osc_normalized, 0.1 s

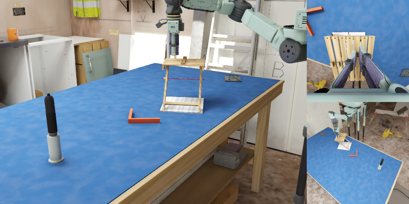R 734 195 247, 0 0 -100, 44 -90 0, 6. Base. Camera -122 1554 529, 56 -77 -32, -81 -58 -1

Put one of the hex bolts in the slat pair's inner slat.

[0.003, -0.009, -0.024, 0.000, 0.000, -0.007, 1.00, 0.000, 0.000, 0.000]
